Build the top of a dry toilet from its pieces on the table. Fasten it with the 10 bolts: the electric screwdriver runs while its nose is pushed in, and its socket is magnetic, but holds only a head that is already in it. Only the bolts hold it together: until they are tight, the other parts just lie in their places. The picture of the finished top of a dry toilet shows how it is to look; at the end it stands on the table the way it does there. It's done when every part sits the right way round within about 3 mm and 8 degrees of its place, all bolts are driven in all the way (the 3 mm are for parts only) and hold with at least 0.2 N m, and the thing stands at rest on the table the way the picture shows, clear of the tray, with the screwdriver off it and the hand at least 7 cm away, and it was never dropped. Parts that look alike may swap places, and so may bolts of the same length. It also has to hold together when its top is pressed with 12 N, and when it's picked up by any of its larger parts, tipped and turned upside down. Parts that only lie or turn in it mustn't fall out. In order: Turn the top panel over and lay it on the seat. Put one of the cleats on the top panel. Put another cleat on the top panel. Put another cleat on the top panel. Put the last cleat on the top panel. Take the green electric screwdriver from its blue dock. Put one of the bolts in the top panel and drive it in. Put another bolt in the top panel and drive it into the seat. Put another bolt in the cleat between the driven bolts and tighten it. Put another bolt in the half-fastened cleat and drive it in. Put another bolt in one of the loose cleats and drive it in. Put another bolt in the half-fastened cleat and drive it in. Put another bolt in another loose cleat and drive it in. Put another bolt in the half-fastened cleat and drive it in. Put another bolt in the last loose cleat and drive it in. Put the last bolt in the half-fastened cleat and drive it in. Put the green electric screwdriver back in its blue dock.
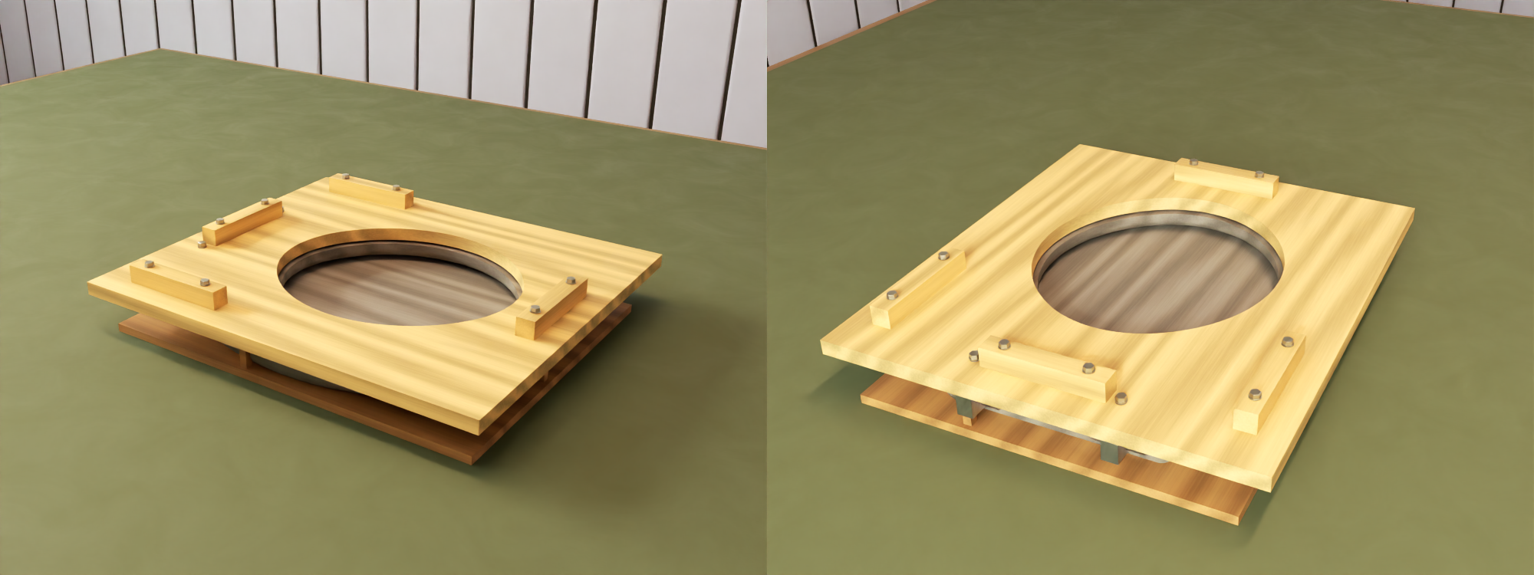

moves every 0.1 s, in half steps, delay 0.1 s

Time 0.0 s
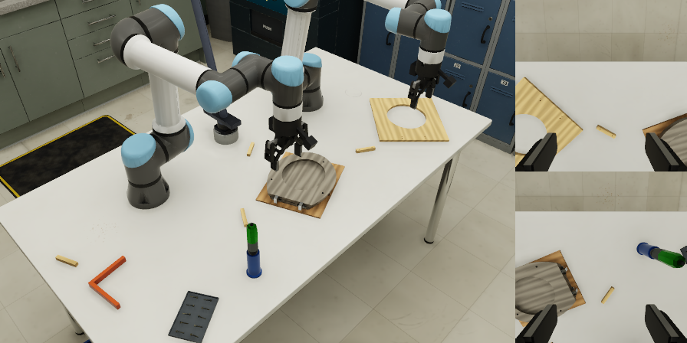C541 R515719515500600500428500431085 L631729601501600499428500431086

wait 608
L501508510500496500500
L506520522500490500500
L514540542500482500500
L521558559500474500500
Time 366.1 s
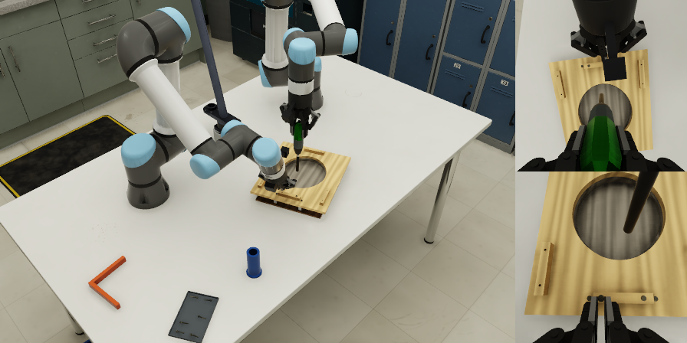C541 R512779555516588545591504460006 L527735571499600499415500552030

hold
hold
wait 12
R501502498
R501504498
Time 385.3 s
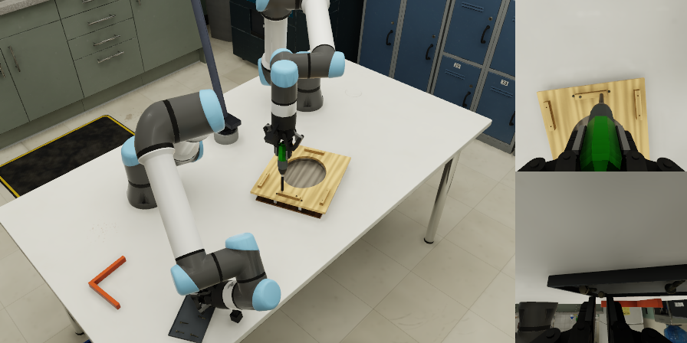C541 R448796462430557543447500415012 L514745558499600499415500553030

R498502487 L500512500
R498504492 L499512502
R497504496
hold
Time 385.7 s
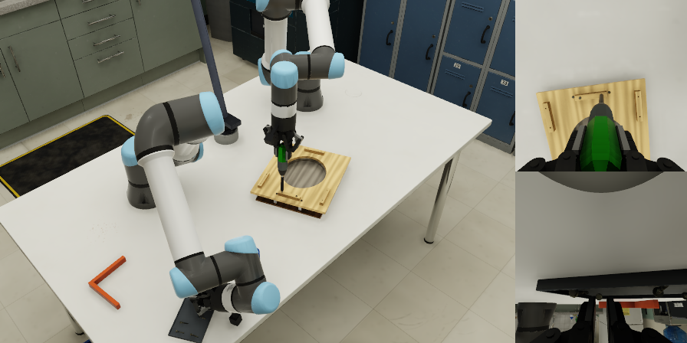C541 R448796460430557543447500415011 L514746558499600499415500552030

hold
hold
R500500500500500500494
R500500500500500500494
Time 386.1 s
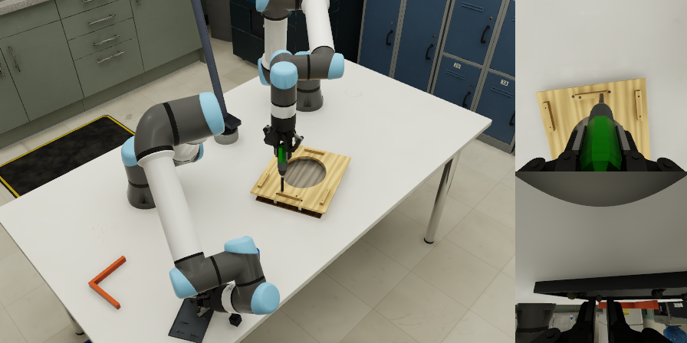C541 R448796460430557543447500415011 L514746558499600499415500552030

hold
hold
hold
hold
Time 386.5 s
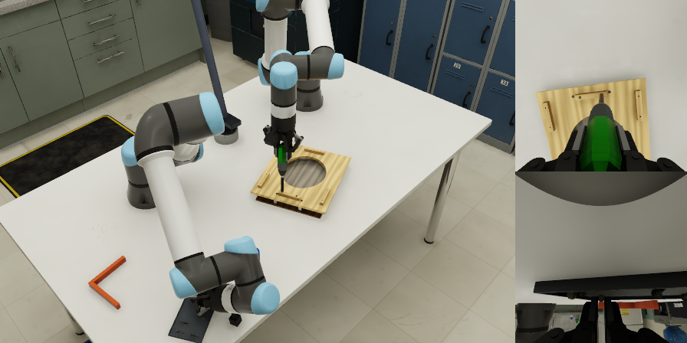C541 R448796460430557543447500415006 L514746558499600499415500552030

hold
hold
hold
hold
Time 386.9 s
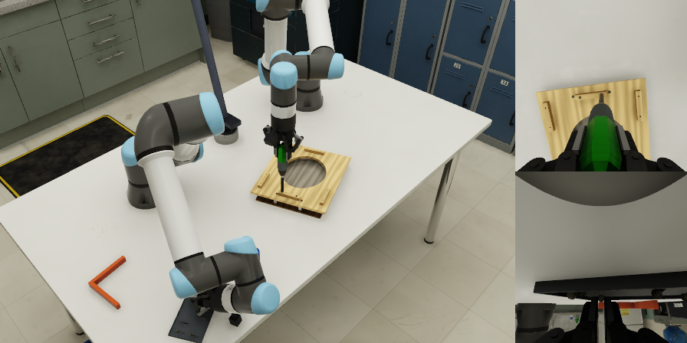C541 R448796460430557543447500415006 L514746558499600499415500552030

hold
hold
hold
hold
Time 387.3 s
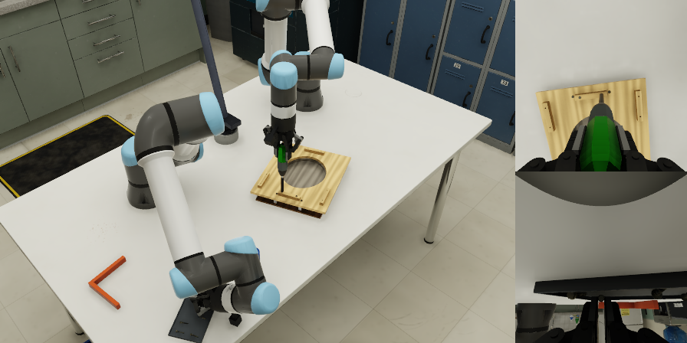C541 R448796460430557543447500415006 L514746558499600499415500552030

hold
hold
hold
hold
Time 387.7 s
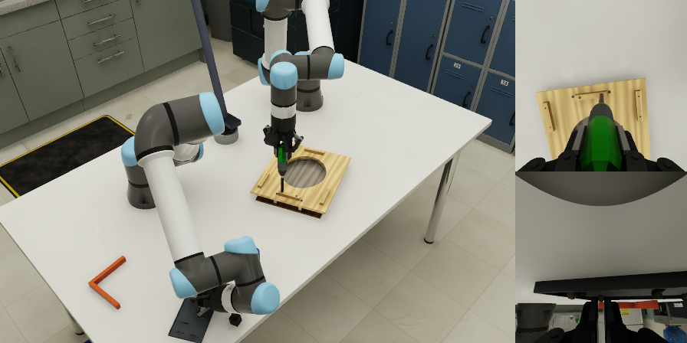C541 R448796460430557543447500415006 L514746558499600499415500552030

hold
hold
hold
hold
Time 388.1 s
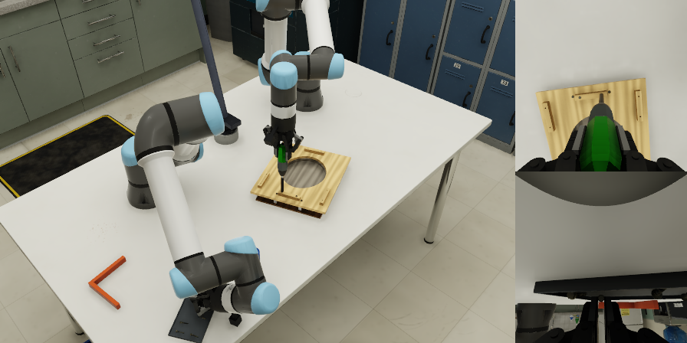C541 R448796460430557543447500415006 L514746558499600499415500552030

hold
hold
hold
hold
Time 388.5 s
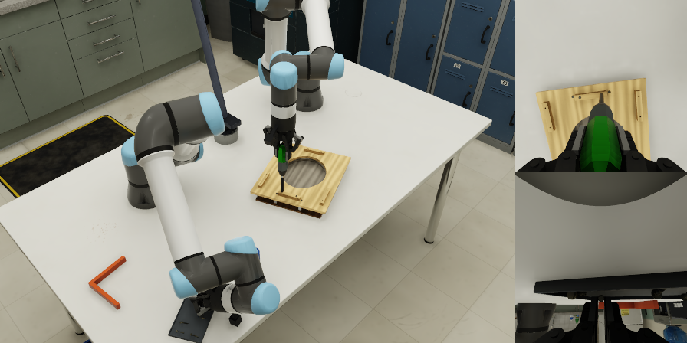C541 R448796460430557543447500415006 L514746558499600499415500552030

hold
hold
hold
hold
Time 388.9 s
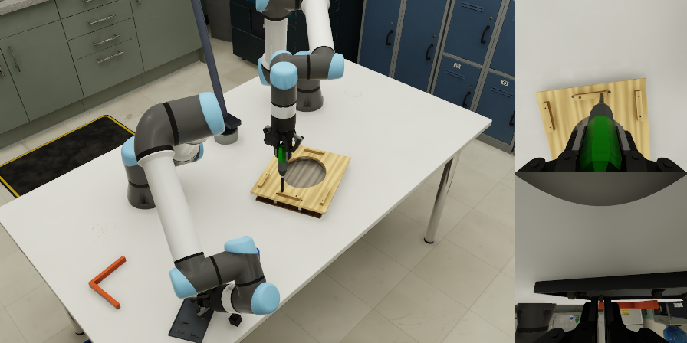C541 R448796460430557543447500415006 L514746558499600499415500552030

hold
hold
hold
hold
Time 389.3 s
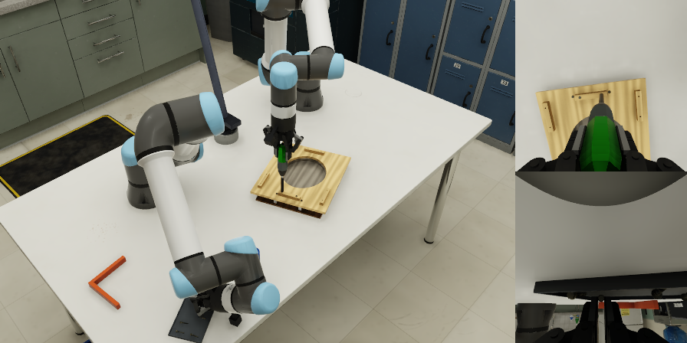C541 R448796460430557543447500415006 L514746558499600499415500552030

hold
hold
hold
hold
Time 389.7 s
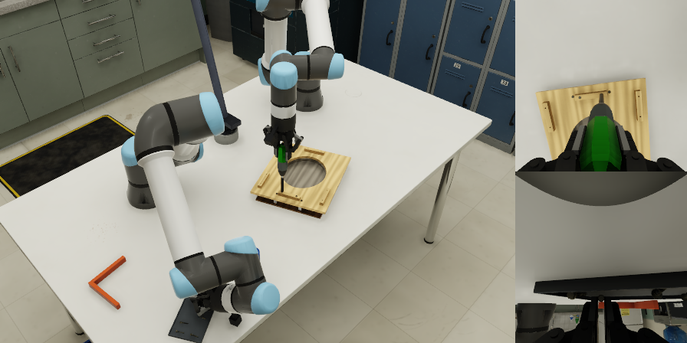C541 R448796460430557543447500415006 L514746558499600499415500552030

hold
hold
hold
hold
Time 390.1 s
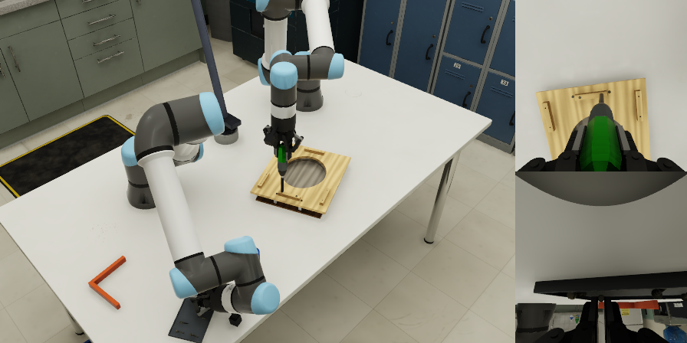C541 R448796460430557543447500415006 L514746558499600499415500552030

hold
hold
hold
hold
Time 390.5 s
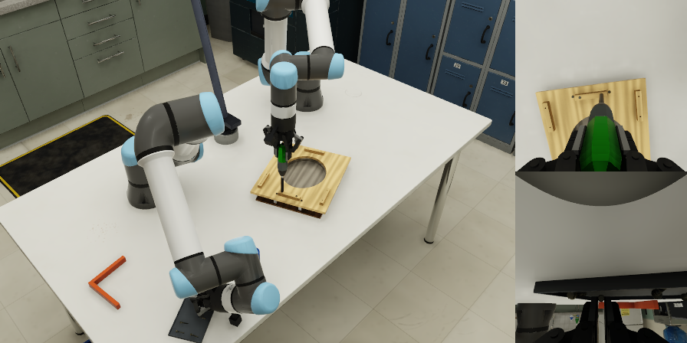C541 R448796460430557543447500415006 L514746558499600499415500552030

hold
hold
hold
hold
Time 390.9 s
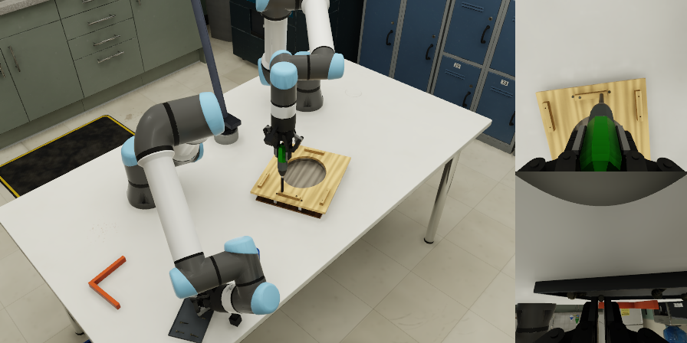C541 R448796460430557543447500415006 L514746558499600499415500552030

hold
hold
hold
hold
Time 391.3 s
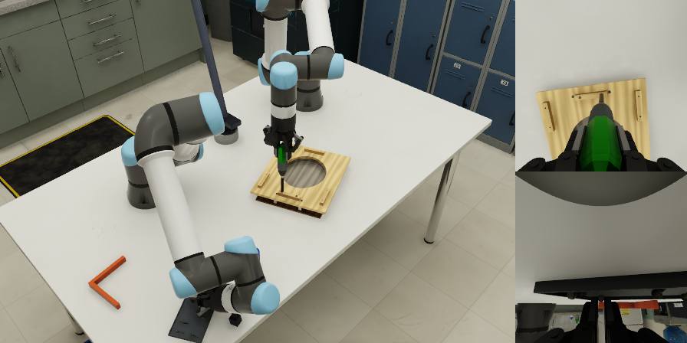C541 R448796460430557543447500415006 L514746558499600499415500552030

hold
hold
hold
hold
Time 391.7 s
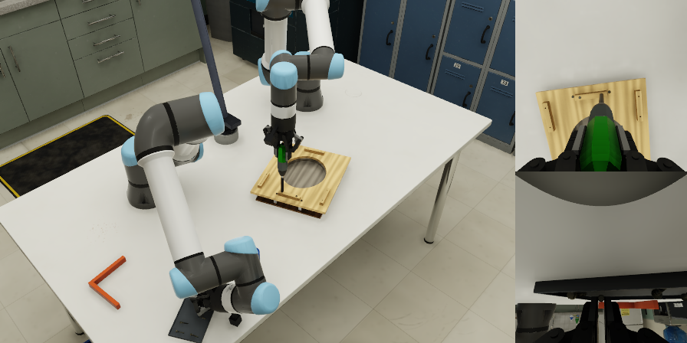C541 R448796460430557543447500415006 L514746558499600499415500552030

hold
hold
hold
hold
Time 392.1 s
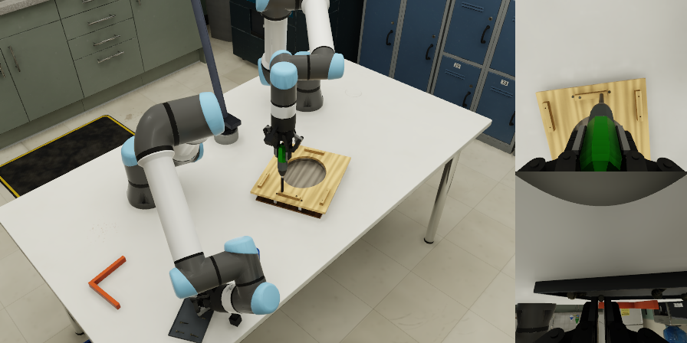C541 R448796460430557543447500415006 L514746558499600499415500552030

R500488500
R502474501 L500506500
R503456504498500499500
R503446511496502498500
